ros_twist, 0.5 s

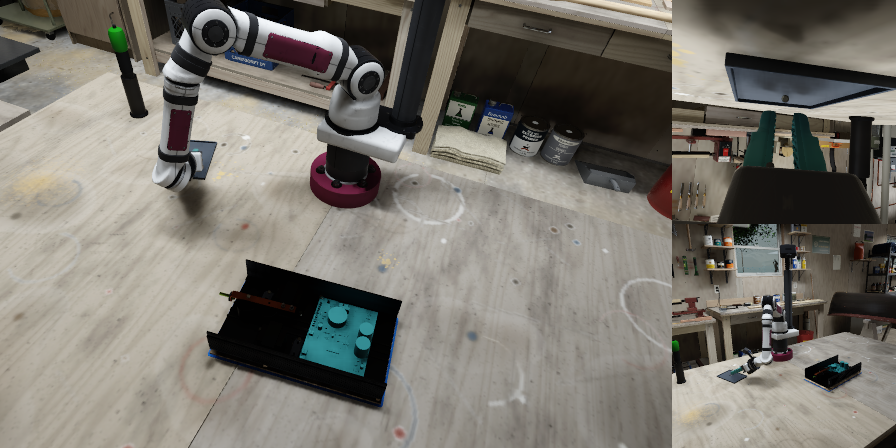R 98 -366 793, -76 -45 -47, 50 -86 0, 13. Camera 760 214 1432, -67 -20 -72, -36 93 8

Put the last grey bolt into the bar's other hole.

twist: {linear: {x: -0.030, y: -0.019, z: -0.025}, angular: {x: 0.00, y: 0.00, z: 0.04}}
gripper: {position: 0.013}
